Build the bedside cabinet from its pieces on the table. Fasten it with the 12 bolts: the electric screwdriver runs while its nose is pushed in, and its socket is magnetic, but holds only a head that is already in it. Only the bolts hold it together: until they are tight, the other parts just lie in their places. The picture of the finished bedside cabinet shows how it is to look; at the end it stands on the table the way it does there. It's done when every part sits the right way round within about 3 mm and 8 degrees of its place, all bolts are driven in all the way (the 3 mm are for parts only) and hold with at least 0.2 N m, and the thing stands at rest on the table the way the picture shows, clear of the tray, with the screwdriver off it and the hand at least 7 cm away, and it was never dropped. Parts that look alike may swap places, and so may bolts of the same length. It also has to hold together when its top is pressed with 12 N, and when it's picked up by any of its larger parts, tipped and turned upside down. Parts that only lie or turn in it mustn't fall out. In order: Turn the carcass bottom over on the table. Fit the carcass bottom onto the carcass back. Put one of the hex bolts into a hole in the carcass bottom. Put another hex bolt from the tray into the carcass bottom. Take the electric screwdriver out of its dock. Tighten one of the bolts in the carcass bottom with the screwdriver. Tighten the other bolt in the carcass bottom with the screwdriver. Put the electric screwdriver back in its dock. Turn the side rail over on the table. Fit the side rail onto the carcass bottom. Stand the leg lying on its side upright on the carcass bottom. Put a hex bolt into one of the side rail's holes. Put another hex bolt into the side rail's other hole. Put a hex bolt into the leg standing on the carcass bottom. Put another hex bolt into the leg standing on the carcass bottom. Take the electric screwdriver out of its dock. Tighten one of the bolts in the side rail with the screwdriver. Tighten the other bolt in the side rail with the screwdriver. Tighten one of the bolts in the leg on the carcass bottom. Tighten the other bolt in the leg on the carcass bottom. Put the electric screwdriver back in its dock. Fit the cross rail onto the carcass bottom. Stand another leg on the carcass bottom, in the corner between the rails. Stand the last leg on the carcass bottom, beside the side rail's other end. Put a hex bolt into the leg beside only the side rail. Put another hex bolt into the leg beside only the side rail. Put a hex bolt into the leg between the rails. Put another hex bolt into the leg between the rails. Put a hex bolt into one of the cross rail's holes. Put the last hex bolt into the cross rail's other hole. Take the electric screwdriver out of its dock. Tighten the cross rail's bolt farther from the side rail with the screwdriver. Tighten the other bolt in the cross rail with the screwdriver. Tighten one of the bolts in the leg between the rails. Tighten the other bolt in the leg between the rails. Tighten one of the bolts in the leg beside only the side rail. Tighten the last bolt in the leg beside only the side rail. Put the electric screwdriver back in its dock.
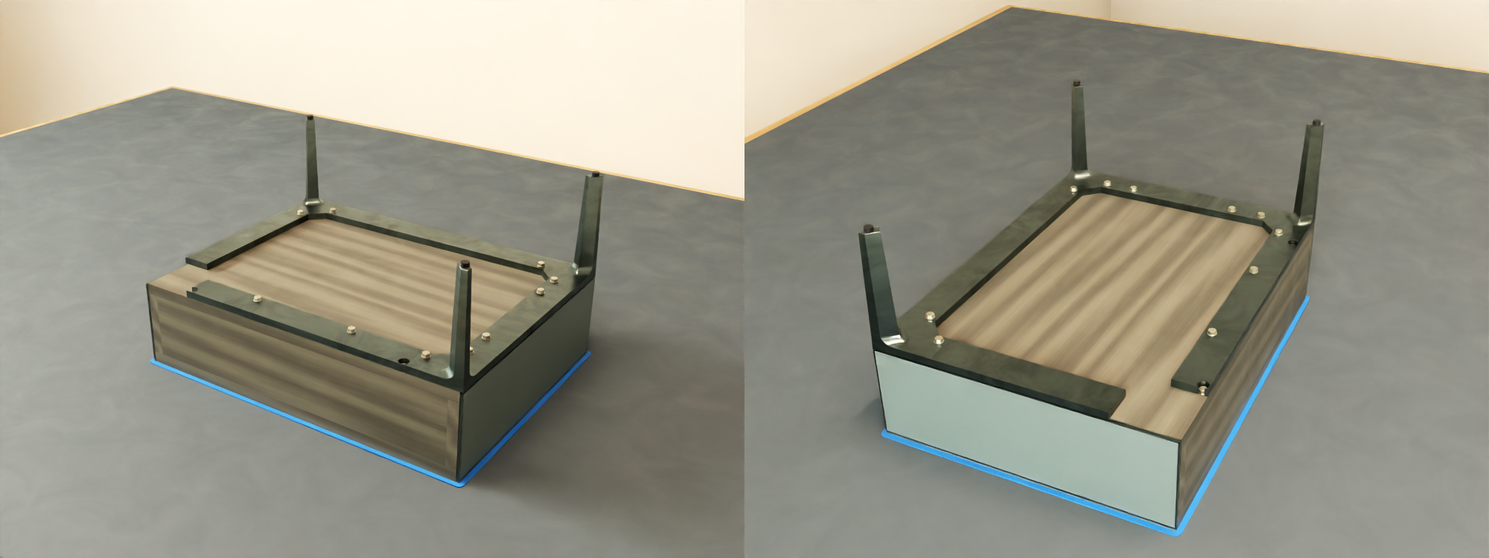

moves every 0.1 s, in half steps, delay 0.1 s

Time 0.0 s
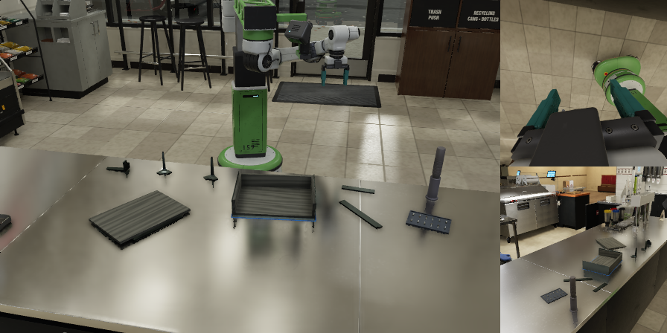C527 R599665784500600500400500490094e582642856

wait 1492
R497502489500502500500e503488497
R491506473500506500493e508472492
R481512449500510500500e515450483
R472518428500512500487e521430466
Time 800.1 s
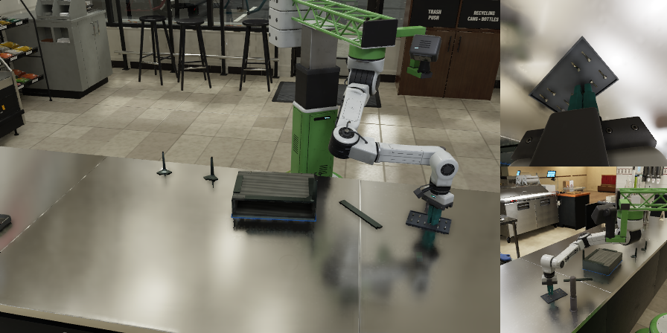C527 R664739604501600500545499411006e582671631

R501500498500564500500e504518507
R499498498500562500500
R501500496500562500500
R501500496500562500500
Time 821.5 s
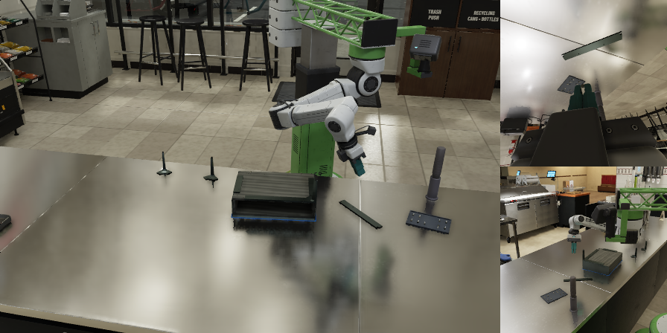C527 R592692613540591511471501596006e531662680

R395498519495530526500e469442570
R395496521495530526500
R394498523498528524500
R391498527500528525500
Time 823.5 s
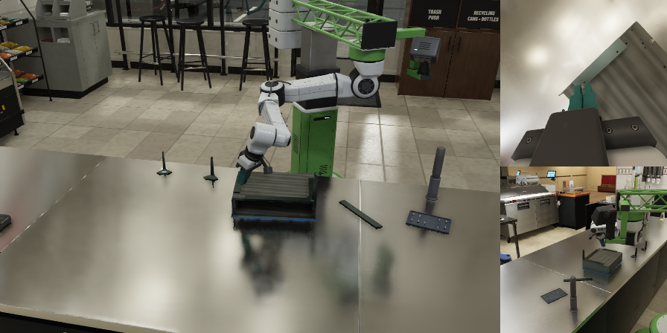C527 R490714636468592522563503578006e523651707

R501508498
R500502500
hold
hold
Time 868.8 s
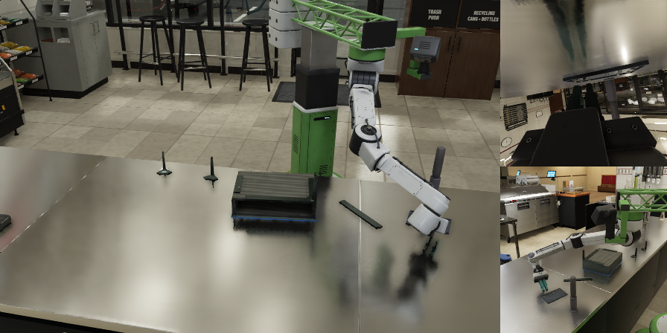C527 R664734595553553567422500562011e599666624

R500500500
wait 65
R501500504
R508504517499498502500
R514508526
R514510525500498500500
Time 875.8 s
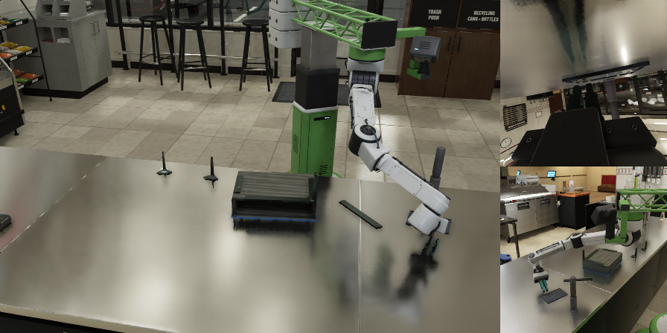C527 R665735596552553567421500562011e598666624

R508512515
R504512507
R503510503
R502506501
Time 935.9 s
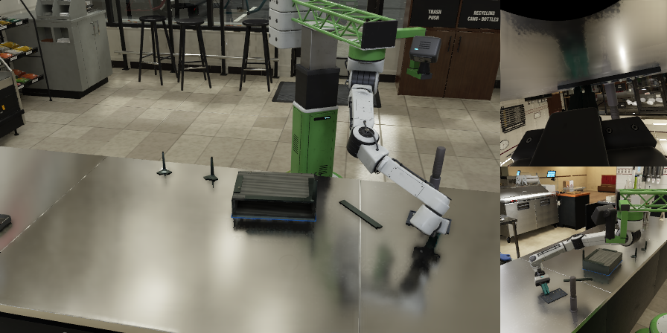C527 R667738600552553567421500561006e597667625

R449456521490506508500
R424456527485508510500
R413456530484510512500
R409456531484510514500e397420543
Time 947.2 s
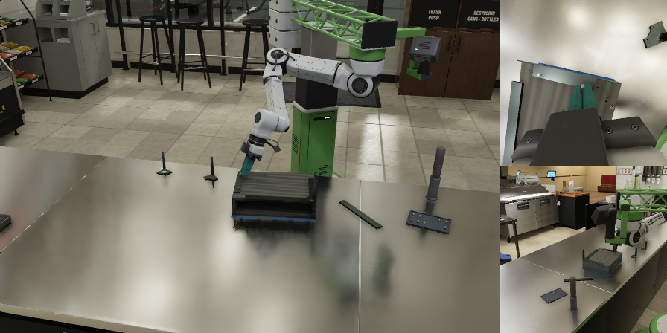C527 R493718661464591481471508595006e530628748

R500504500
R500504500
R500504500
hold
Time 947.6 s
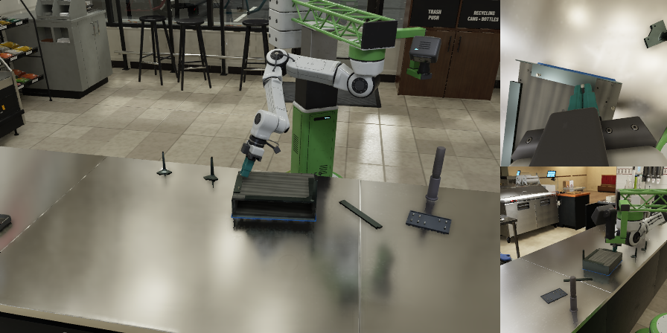C527 R493719661464591481471508595006e530629748

hold
hold
hold
hold
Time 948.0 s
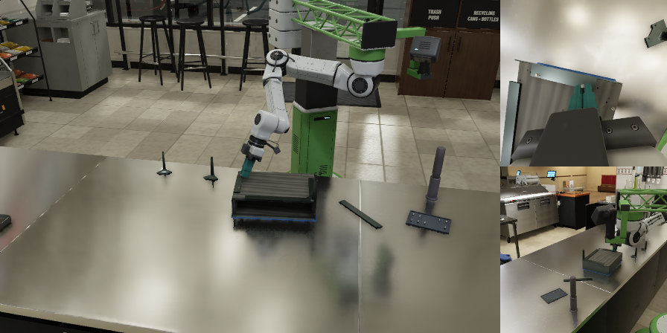C527 R493720661464591481471508595006e530629748

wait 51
R500500500500500500514
R500500500500500500505
hold
hold
hold
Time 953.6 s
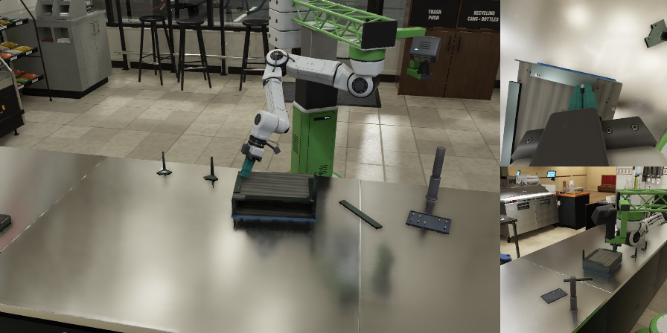C527 R493720661464591481471508595006e530629748

hold
R500496500
R500482500e502480499
R505468497
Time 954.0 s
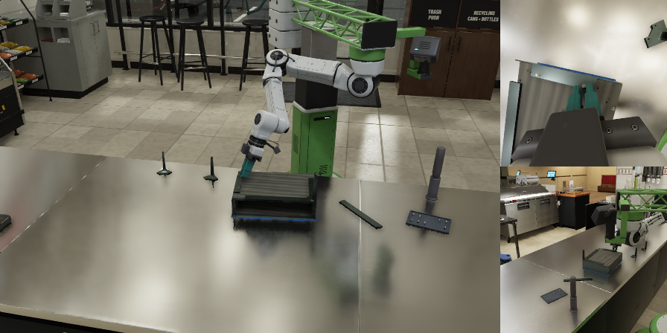C527 R493719661464591481471508595011e530629748

R528468489502496492500
R558478478506492485500
R583492468510488480500e492466459
R600504461511486476500
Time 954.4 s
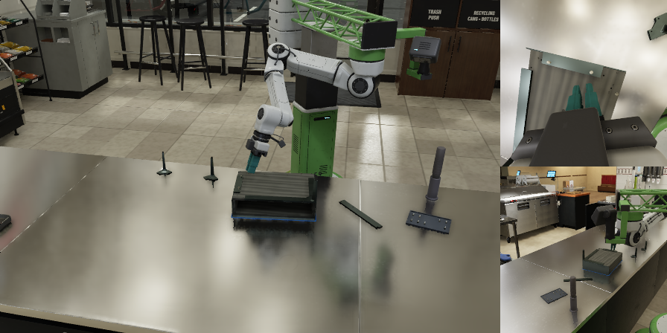C527 R501714658471594483468508594011e530622746

R607508458511486474500
R606506460511486474500e485486440
R604504462513486475500
R604502462513486475500
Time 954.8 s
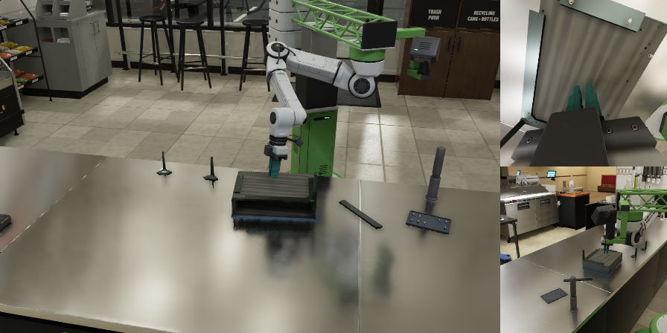C527 R524715649490599489459507591011e527618735

R605502462514486473500
R605502462513486475500e491508425
R604502462515486475500
R604500460515486475500
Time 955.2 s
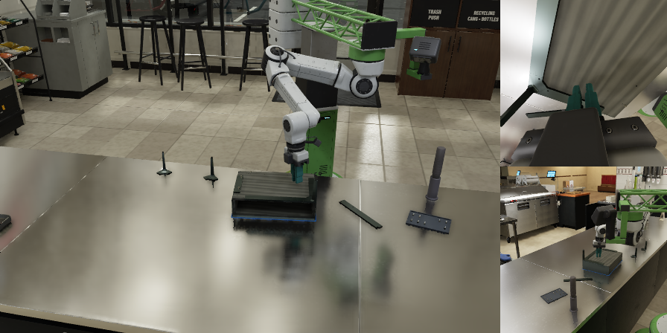C527 R547716641510600499451506587011e525619719

R604500460517486476500
R606500460516486477500e503526405
R605498462516486477500
R607496465516486477500
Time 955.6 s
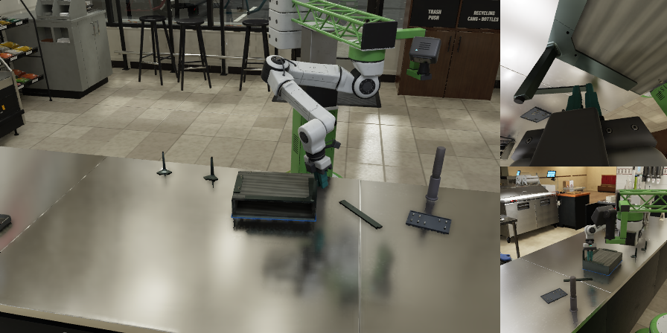C527 R570716632526596513443505582011e524624700

R607496463518486478500
R606496460520486479500e530538396
R604500460520486480500
R601502463518486480500
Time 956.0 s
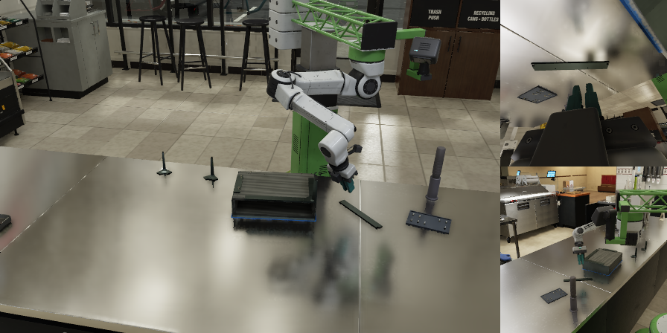C527 R593715624539587530435503576011e529632679

R600508467520486480500
R600516467519488482500e558554408
R596526468519488482500
R589530468521486483500
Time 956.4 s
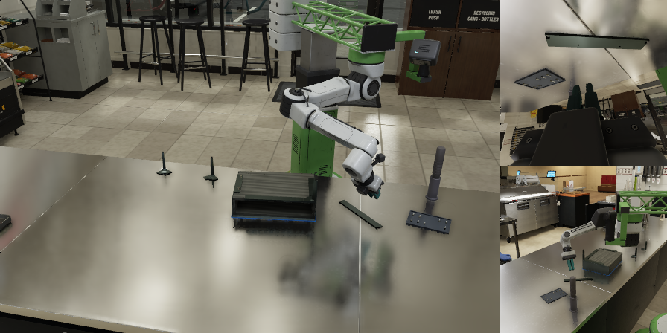C527 R615718617546576546428502569011e540643658

R590534466521486485500e587560422
R591540469521488485500
R587540470518488486500
R578542471516490488500
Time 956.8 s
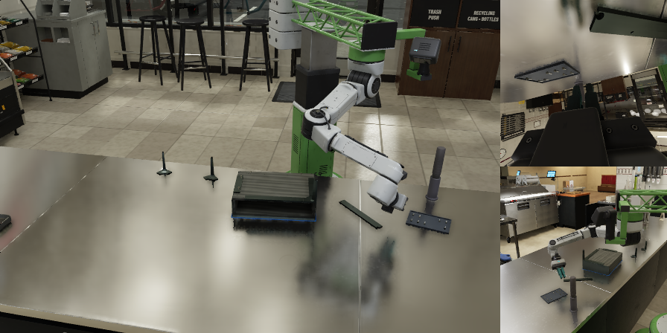C527 R635726610549561563421500562011e558657640

R553536479511494490500
R528534489505496495500e552526483
R510526494
R503518497500500500500
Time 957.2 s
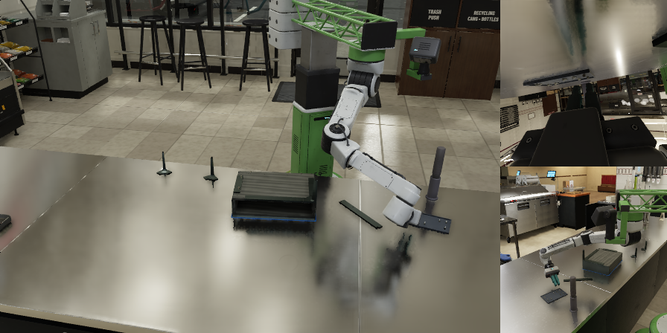C527 R645733606549553569418500558011e575667633

hold
R500500500
hold
hold
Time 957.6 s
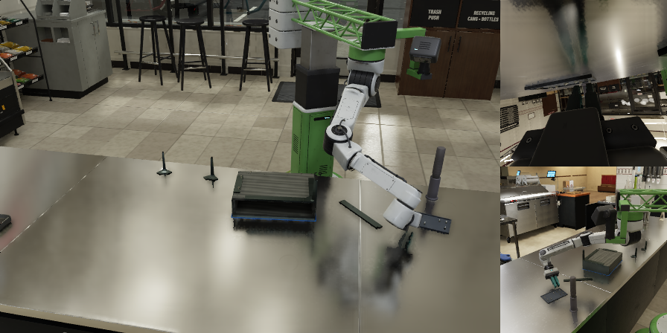C527 R645735606549553569418500558011e577669632

hold
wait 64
R505500512500498500500
R510504525
R511506528500496500500
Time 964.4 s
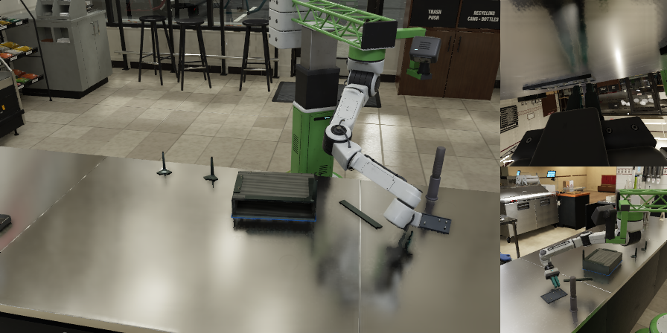C527 R646735607549553570418500557011e576669633

R510506523
R508508515
R502508507
R503506503
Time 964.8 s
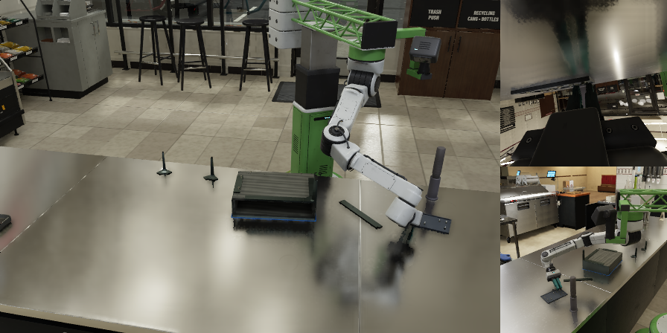C527 R647737611547553570417500556011e575670634

R504502499
hold
hold
R500500500500500500497
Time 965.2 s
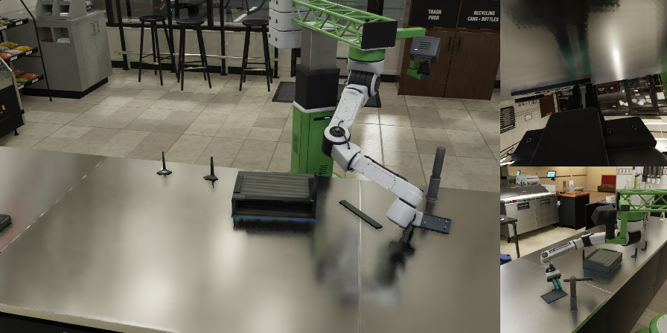C527 R648738611547553570417500556011e575670634

hold
hold
hold
hold
hold
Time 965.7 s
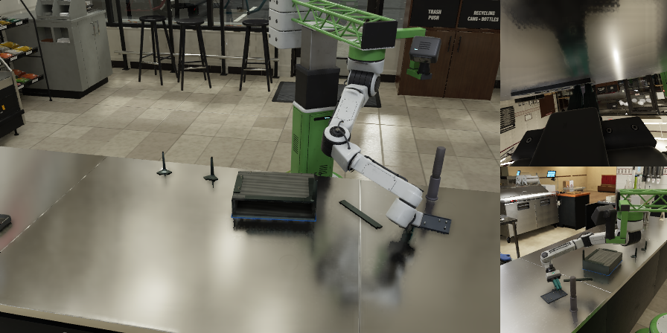C527 R648738611547553570417500556007e576670634

R500500500500500500503
hold
hold
R501502502
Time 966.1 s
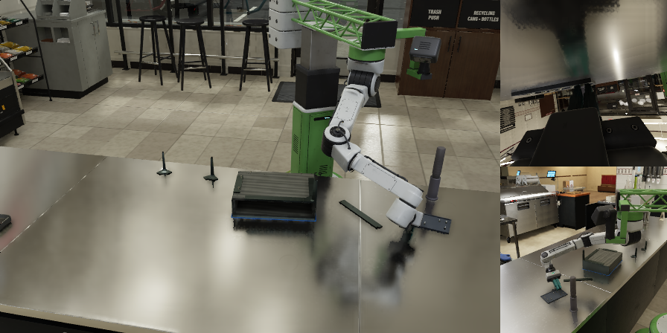C527 R648738611547553570417500556007e576670634

hold
R499504502
hold
R500500500500500500491
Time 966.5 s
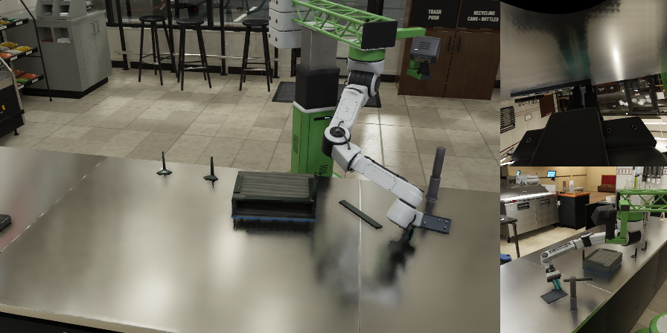C527 R648738611547553570417500556009e576671634

R500500500
hold
hold
hold
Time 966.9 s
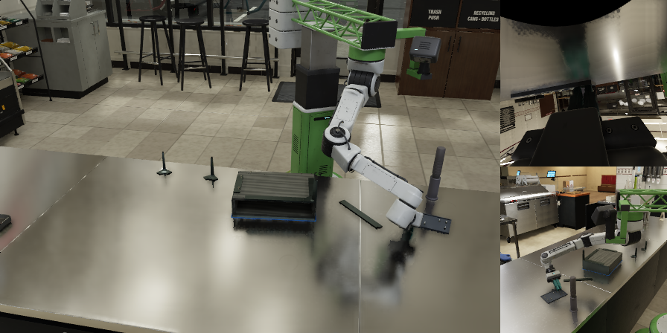C527 R648738611547553570417500556006e576671634

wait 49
R500498500
R500482500
R502458501e486472496
R502434501
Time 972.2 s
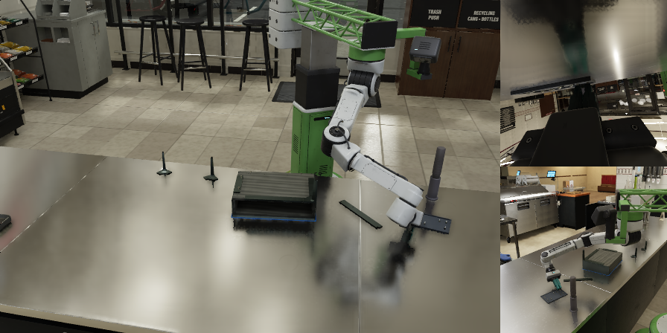C527 R648736611547553570417500556006e575670634

R501416498
R499400498e474444497
R500394500
R498394501500500500500
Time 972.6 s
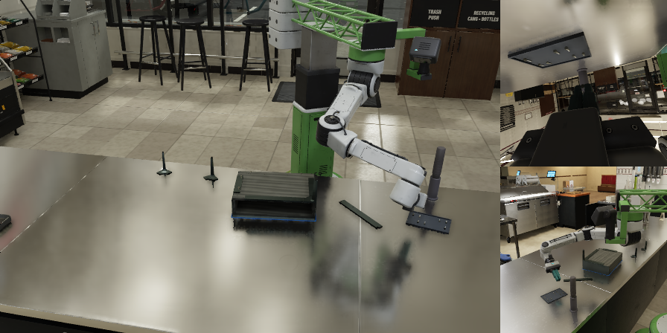C527 R648717611547553570417500556006e570660633

R493398504498498499500e478438504
R480410505493496502500
R464424503488494505500
R446446508482492505500
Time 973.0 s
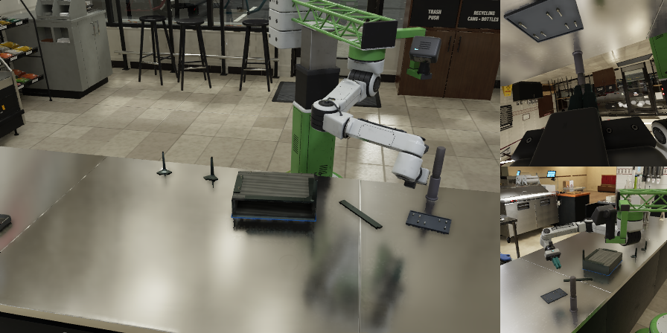C527 R645696612545557569416501554006e565646634

R430464512473488507500
R412486512466486512500e444446547
R398500508461484514500
R389506512459482514500
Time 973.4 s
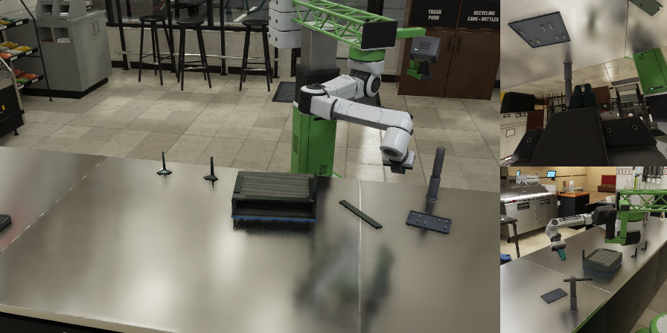C527 R629690614535574558411506546006e554635642

R386506515459482514500
R389506514457482513500e437464589
R391506512457482513500
R391502512458484511500
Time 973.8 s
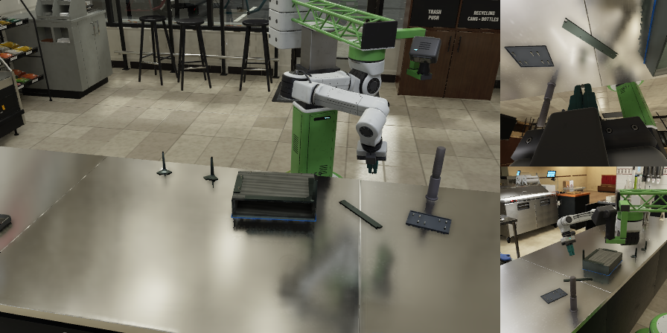C527 R604691616521592534405510531006e539627659

R389498512457484507500
R392498510455482505500e449506627
R394500509455482505500
R392502508456484503500
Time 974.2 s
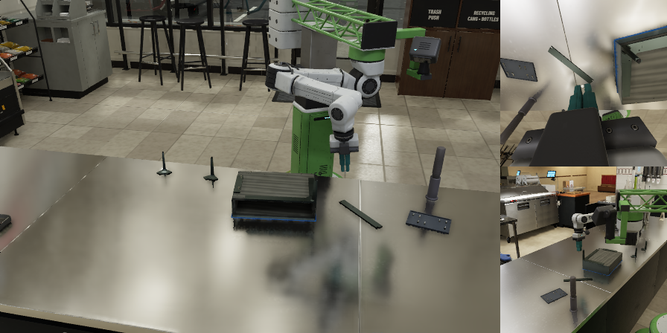C527 R580691619513599504402512515006e527626685

R390504508454484502500e479548641
R394504509456484503500
R406506510460484502500
R428528507468488502500
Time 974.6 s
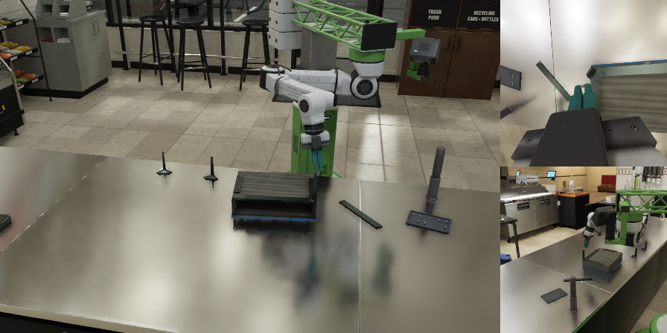C527 R557692620513596474401513498006e522636715

R452556508477492502500e510564563
R476576506487496501500
R493584504
R500574500
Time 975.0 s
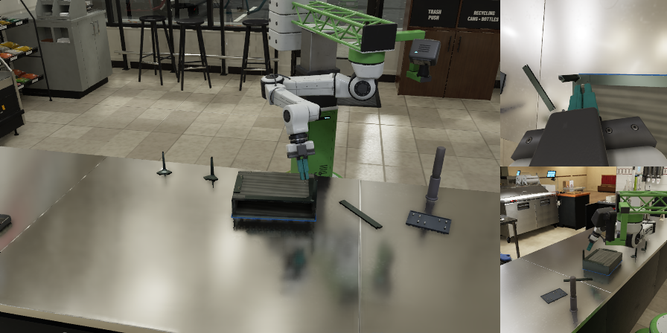C527 R548705622515591461401512491006e524650729

R502558501
R502538499
R502522499
R501510498
